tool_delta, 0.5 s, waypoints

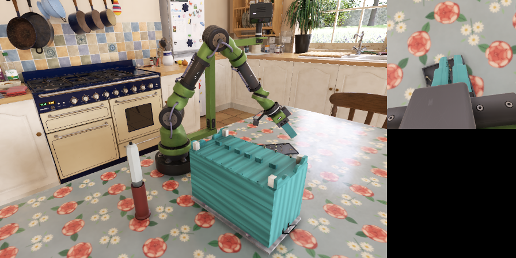R 398 416 893, 63 77 -12, -11 -7 -99, 9. Camera 500, -2 39 92, 100 5 0

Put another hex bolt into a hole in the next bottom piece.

R463490550505501506501
